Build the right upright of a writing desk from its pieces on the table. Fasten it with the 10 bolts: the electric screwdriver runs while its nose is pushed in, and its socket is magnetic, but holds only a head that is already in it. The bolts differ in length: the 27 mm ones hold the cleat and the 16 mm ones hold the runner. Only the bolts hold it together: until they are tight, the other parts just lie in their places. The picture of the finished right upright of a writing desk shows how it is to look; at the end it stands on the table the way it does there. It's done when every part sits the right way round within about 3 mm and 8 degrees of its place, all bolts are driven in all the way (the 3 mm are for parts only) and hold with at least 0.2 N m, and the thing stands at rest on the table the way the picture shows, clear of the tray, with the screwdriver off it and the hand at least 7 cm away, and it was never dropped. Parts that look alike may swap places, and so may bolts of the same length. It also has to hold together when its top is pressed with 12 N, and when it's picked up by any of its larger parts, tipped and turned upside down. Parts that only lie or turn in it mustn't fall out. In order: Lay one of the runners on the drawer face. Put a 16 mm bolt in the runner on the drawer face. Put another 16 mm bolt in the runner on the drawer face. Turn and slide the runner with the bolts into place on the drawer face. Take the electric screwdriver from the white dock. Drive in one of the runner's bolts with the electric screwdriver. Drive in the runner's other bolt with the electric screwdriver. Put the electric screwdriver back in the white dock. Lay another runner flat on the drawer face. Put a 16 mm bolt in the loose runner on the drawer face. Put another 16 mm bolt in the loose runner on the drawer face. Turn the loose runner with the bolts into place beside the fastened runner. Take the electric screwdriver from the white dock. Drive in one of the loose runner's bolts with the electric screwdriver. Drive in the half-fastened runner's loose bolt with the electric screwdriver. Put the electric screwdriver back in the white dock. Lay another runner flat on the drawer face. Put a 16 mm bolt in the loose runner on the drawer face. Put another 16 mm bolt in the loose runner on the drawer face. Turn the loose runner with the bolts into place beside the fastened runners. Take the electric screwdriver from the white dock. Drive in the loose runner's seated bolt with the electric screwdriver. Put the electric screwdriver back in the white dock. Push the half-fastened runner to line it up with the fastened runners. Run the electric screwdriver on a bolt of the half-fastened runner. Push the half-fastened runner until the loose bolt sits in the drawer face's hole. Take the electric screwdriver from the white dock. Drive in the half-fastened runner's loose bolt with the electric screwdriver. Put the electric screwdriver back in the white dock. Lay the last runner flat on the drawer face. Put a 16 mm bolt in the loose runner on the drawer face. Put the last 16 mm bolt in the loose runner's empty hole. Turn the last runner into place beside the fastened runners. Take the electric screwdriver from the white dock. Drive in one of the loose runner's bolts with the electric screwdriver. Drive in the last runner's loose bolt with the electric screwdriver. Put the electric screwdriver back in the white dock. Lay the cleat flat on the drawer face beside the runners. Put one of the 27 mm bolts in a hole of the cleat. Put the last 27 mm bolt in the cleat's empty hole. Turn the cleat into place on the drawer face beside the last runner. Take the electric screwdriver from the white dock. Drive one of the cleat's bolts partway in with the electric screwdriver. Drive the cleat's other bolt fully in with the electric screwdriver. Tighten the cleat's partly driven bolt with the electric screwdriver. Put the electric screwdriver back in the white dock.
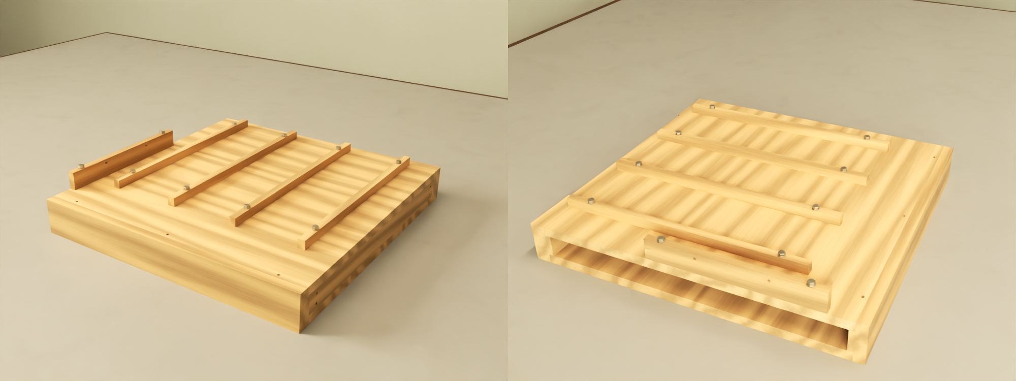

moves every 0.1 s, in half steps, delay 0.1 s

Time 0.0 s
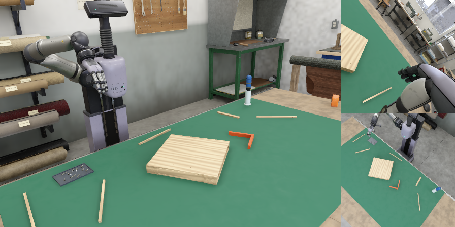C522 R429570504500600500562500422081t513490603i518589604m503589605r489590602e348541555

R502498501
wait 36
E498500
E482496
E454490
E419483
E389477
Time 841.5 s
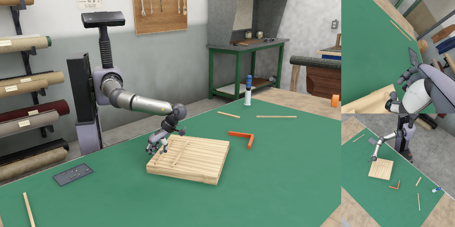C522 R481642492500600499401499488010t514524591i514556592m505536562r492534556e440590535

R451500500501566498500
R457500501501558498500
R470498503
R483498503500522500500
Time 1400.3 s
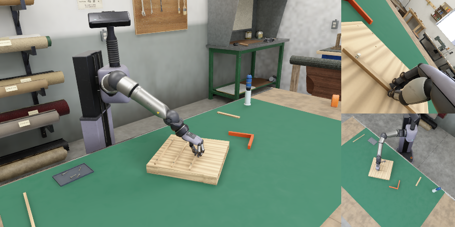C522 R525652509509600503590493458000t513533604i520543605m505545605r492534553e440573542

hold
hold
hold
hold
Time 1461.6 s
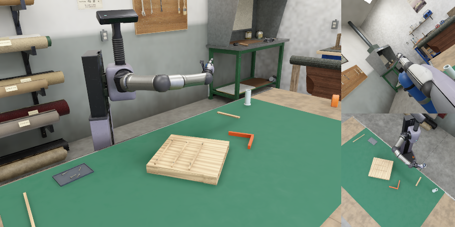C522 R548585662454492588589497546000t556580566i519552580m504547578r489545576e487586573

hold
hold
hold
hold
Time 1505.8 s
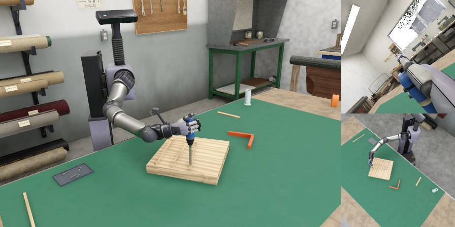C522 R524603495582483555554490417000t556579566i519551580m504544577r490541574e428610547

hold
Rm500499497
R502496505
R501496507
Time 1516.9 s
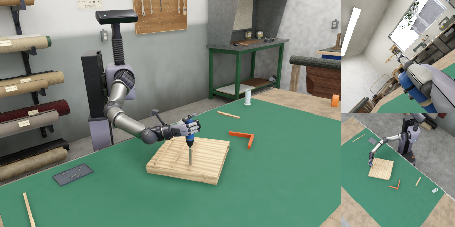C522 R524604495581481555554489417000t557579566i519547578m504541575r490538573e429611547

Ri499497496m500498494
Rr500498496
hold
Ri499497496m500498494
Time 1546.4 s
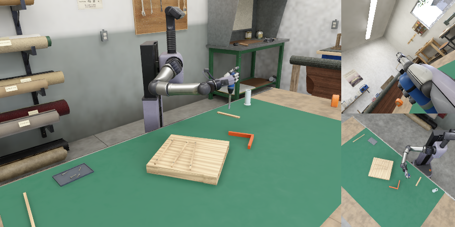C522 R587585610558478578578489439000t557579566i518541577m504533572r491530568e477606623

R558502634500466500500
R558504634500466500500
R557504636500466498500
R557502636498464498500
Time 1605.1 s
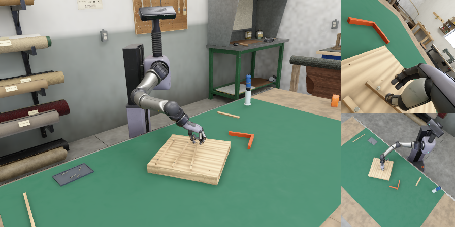C522 R526646527510599505596492473019t513523604i520555605m505555605r492534555e455607588

E647506
E657506
E659506
E651506
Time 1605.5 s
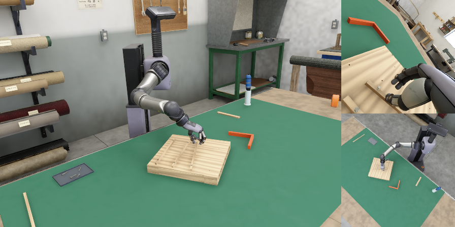C522 R526646527510599505596492473019t513523605i520555605m505555605r492534555e455607588

E634506
E609505
E578503
E545502
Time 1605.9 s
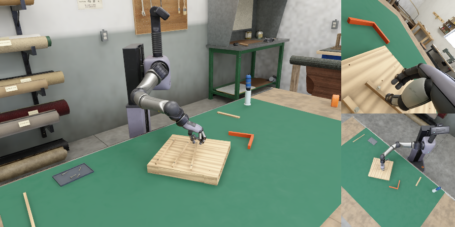C522 R526646527510599505596492473019t513523605i520555605m505555605r492534555e455607588

hold
hold
hold
hold
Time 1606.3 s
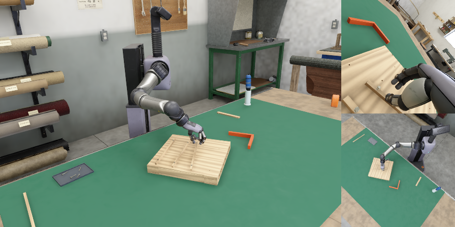C522 R526646527510599505596492473019t513523605i520555605m505555605r492534555e455607588

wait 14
R502496502
R502476502
R504446503
R502412500
R502384500
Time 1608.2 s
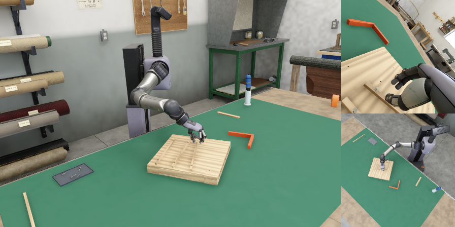C522 R527643527510599505596492473019t513523605i520555605m505555605r492534555e455606588

R502368500
R500362502
R502362512502498500500
R504368529506498499500
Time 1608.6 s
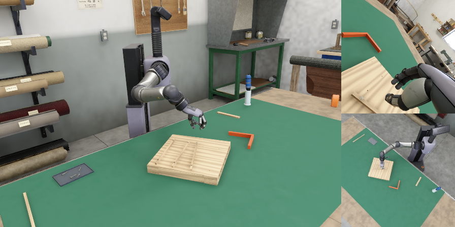C522 R527624527510599505596492473019t513523605i520555605m505555605r492534555e457601586

R507396562512496498500
R510428593519494497500e493510503
R512458617525490496500
R514474632527490496500
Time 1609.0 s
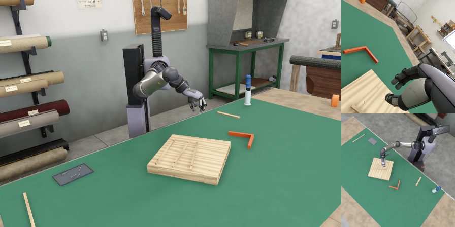C522 R528607534511599511596492474019t513523605i520555605m505555605r492534555e459599585

R515482638529488496500
R517484640529488494500
R517486640531488495500
R517488638531488495500
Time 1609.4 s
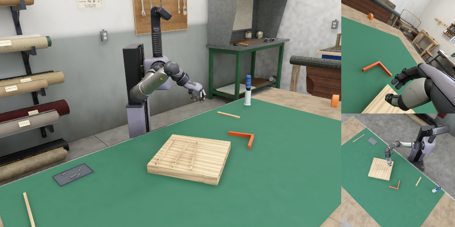C522 R530603555512596525597493479019t513523605i520555605m505555605r492534555e455603587

R519488639533488495500
R519486639533488495500
R526484637539486496500
R530480636543484494500
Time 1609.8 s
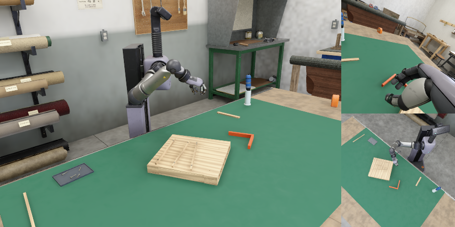C522 R532600577513590541598494483019t513523605i520555605m505555605r492534555e451607590

R534478635547482495500e508514501
R534478635547482495500
R541478632549482497500
R551478627549482497500
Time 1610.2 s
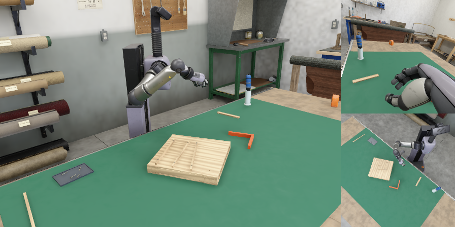C522 R537597599510578562599494491019t513523605i520555605m505555605r492534555e452609590

R569478618549482499500
R587480608548482501500
R600482600550482502500
R607484595550484504500t500498500i500502500m500502500
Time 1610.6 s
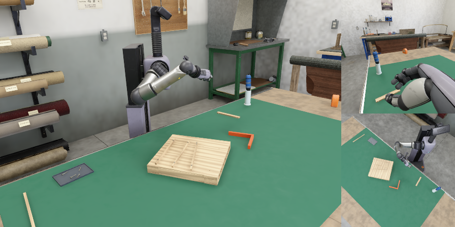C522 R546593618503560580600495500019t513523605i520555605m505555605r492534555e457606587

R610484590548486503500
R610484588544486503500t500498500i500503500m500503500
R615486584540488504500t500493500i500508500m500508500
R619488581536490505500t500498500i500502500m500502500
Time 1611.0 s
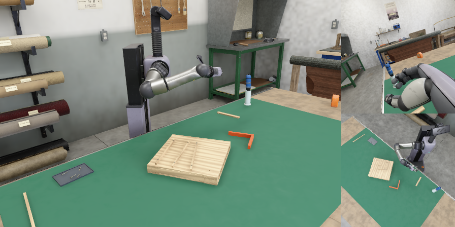C522 R562589633493537593599496509023t513522605i520557605m505557605r492534555e470595583

R621490579532492505500t500490500i500509500m500509500
R623490580529494507500t500498500i500501500m500501500
R623492580529494507500t500490500i500510500m500510500
R623494580530494505500t500498500i500501500m500503500
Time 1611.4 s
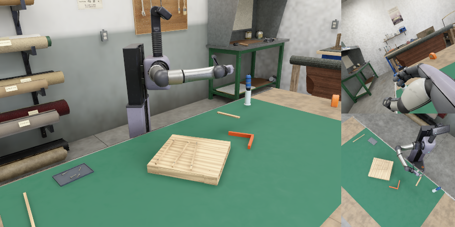C522 R580586645486519597599497515037t513515605i520564605m505564605r492534555e490581584

R621494581530492505500t500491500i500509500m500509500e641498560
R619492583528492504500t500496500i500501500m500501500
R610492577528492504500t500491500i500509500m500508500
R597494569524494504500t500485500i500515500m500515500
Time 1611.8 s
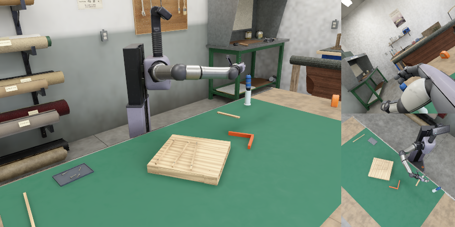C522 R598584657480504598598497520051t512508605i520571605m505571605r492534555e513578593

R569496551518496503500t500483499i500517499m500518500
Ri500511498
R516498515i500504499
Ri500502499
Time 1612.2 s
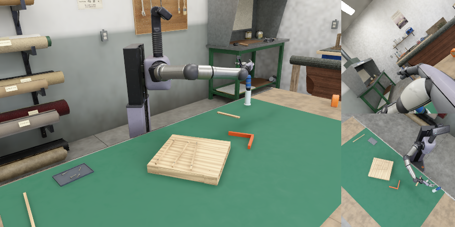C522 R611583666477493597597497523081t512492604i520587605m505588605r492534555e526581602

hold
hold
hold
B502503500
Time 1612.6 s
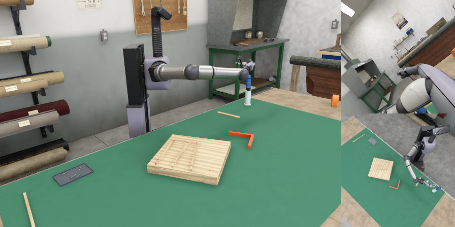C522 R612583667477492597597497523081t512490603i520586605m505589605r492534555e527581603

B506513500
B513527499
B519539499
B524547500
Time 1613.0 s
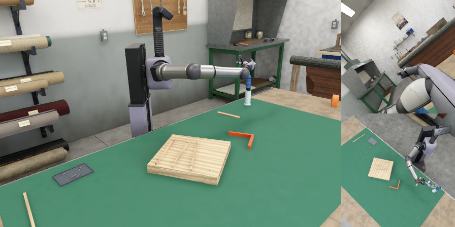C522 R615583673477492597597496523081t512490603i520586605m505589605r492534555e530581608

B526551500
B525550499
B522545499
B517535500
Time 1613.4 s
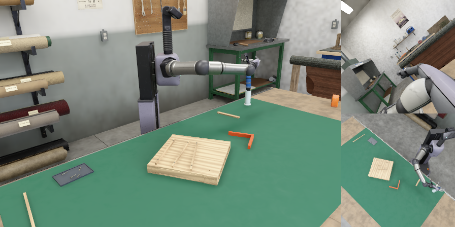C522 R630584694477493597597497523081t512490603i520586605m505589605r492534555e543581628

B511522500
hold
hold
hold
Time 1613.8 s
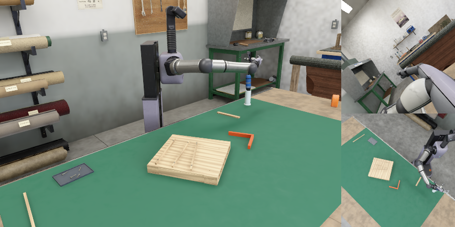C522 R634583702477493597597497523081t512490603i520586605m505589605r492534555e549581638

hold
hold
hold
hold
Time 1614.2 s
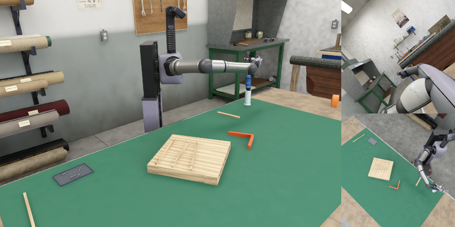C522 R634583701477492597597497523081t512490603i520586605m505589605r492534555e549581637

hold
hold
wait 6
R495498503
R491496505500498500500
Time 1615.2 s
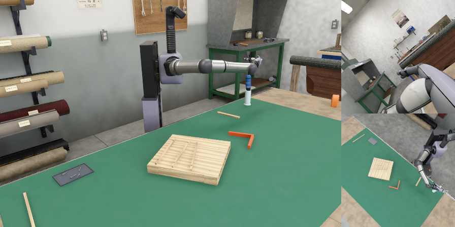C522 R634583701477492597597497523081t512490603i520586605m505589605r492534555e549581637

R489496504
hold
hold
R495498503
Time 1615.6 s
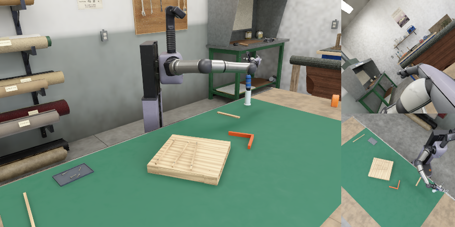C522 R633583701477492597597497523081t512490603i520587605m505589605r492534555e548581637

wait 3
Rt501500500
Rt514507502i500498500m500499500r500500501
Rt540533498i500489497m500495498r499502508
Rt549560483i500483489m499486493r498510518
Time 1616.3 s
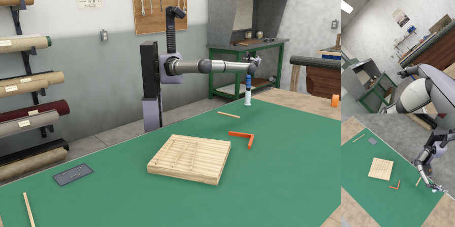C522 R632583701476492597597497523081t515491604i520586605m505589605r492534556e548581637

Rt531577466i500484483m499486491r498522528
Rt505563466i500492485m499488491r497528525
Rt492536478i500499492r498520514
Rt492513492m500497497r500511505
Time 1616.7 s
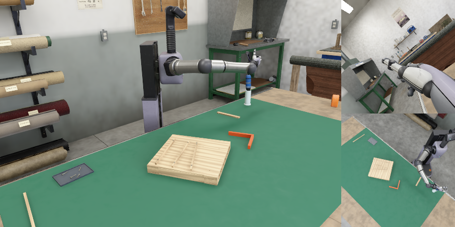C522 R632583701476492597597497523000t565564577i519566591m504573596r489552584e548581637

Rt494505498r500506501
Rt496503498
hold
hold
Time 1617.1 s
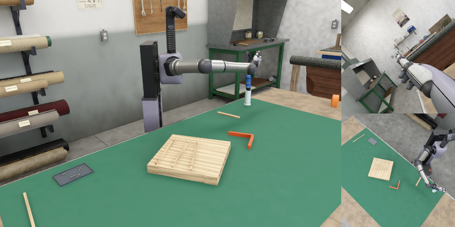C522 R632583701476492597597497523000t555579568i519567588m504570593r489564588e548581637

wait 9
R499514506
R500540510
R500572514
R500598514
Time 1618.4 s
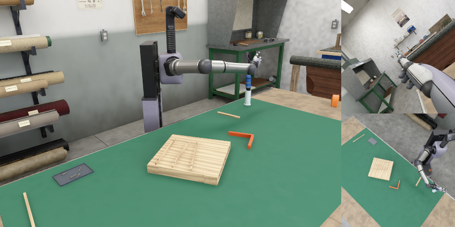C522 R632585702476492597597497523000t554580567i519567588m504570593r488565588e549582637

R498608512
R497606510
R495596507
R493582505
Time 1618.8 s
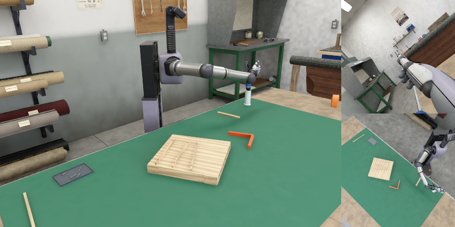C522 R633601703476492597597497523000t554580567i519567588m504570593r488565588e551589638

R489568504
R483554506
R477540507
R471526506
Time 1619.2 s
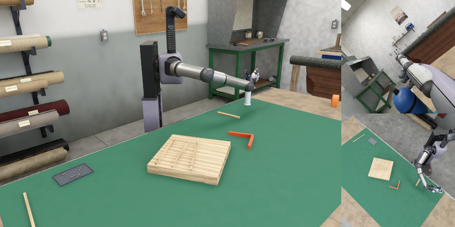C522 R631613704476492597597497523000t554580567i519567588m504570593r488565588e551595639

R469514505
R469506503
R472502500
R476500500
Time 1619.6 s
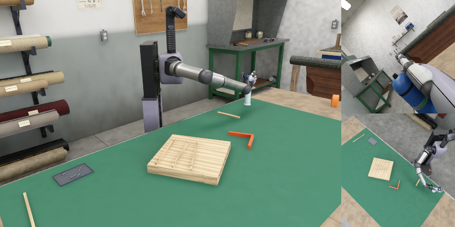C522 R627616704477492597597497523000t554580567i519567588m504570593r488565588e549596636

R478500499
R482500499
R486500500
hold
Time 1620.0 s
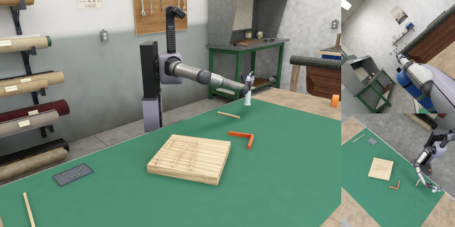C522 R624617704477492597597497523000t554580567i519567588m504570593r488565588e546596634

hold
hold
R498498502r501500501
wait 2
Ri500489494m500488493
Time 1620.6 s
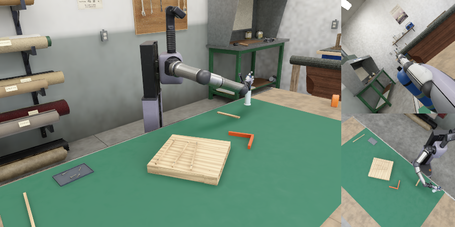C522 R623617704476492597597497523000t554580567i519567588m504570593r489566589e545596634

hold
Ri500499500m500489493
R499498504i500505503m500490492
R499498506m500491491
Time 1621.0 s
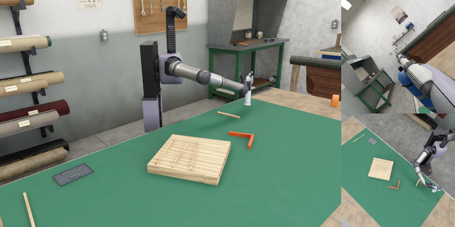C522 R623617704476492597597497523000t554580567i520561585m504558586r489566589e545596634

R503498509i500497498m500498499r500494495
R503498509t499501500m500498498r500493495
R503496509i499494497m500497497r500493496
R503496509t497502500i499494497r500494497
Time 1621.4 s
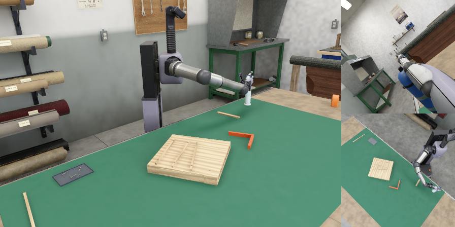C522 R623617704477492597597497523000t554580567i519560585m504553582r489560585e546596634

Ri500494496m500496495r500494496
Rt499500500i500494496m500496495r500494496
R499498504t501499500i500495496r500495496
Rm500497495
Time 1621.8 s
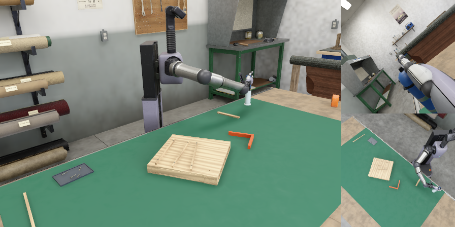C522 R624617705477492597597497523000t553581567i519554581m504549580r489553581e547596634

Ri500496497m500497495r500497497
Rt501500500i500496497r500497497
Rm500497495
Ri500496497r500497497
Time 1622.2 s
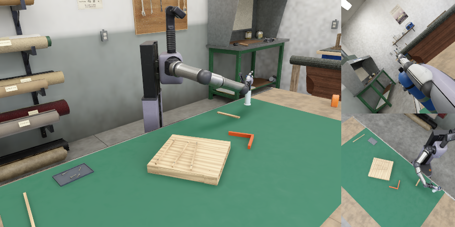C522 R624617705476492597597497523000t555580567i519551580m505546579r489551578e547596635

Rm500497496
hold
hold
Rr501498498
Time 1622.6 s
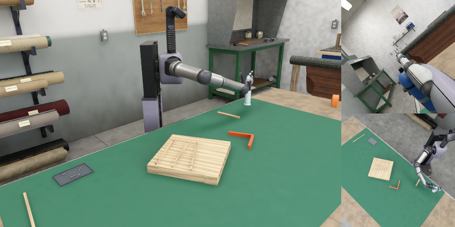C522 R624616705476492597597496523000t556579566i519550580m504545578r489549577e547596635

hold
Ri499498498
hold
hold
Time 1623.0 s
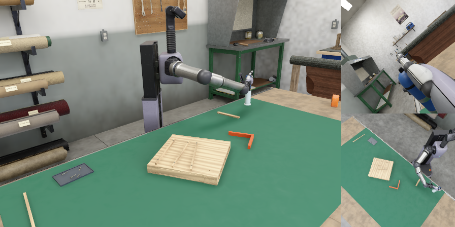C522 R624617705476492597597496524000t556579566i519550580m504544578r490549577e547596635

hold
hold
hold
Rm500499497
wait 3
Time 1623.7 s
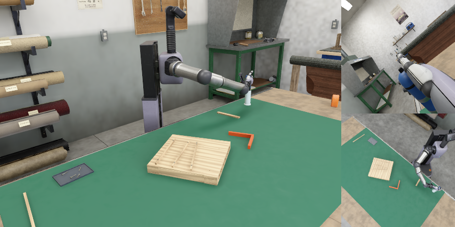C522 R624617705476492597597496524000t556579566i518550580m504544578r490549577e547596635

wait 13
R498498500
R498488500
R498472500
R498448500
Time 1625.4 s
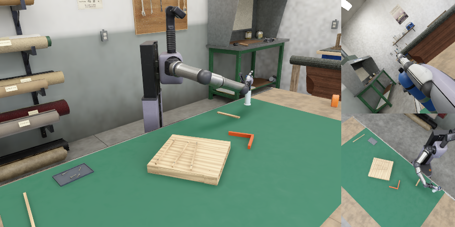C522 R624616705476492597597497524000t556580566i518550580m504544578r490549577e547596635

R498424498
R496408499m500499497
R496398501
R498396502
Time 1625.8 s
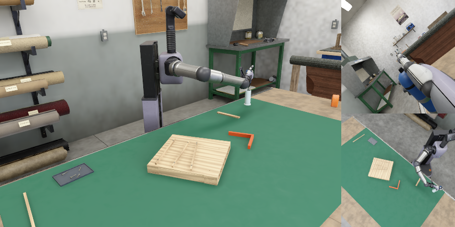C522 R624605705476492597597497523000t556580566i518550580m504544578r490548577e545592633

R500398502
R497410504
R497424504
R495446503m500499497
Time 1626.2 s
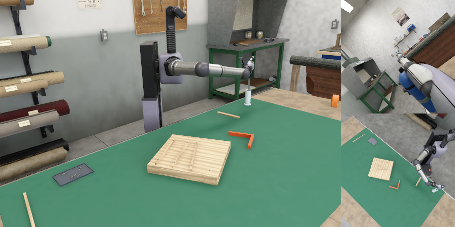C522 R624590705476492597597497523000t556580566i518550580m504544578r490548577e543584632

hold
hold
R498492502
hold
